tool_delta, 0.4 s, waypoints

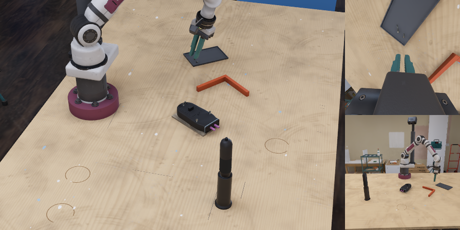R 70 1092 1811, -23 96 13, 77 26 -58, 10. Camera 1160, -1 60 80, 100 1 0

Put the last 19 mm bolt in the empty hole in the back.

R564470524474505470500
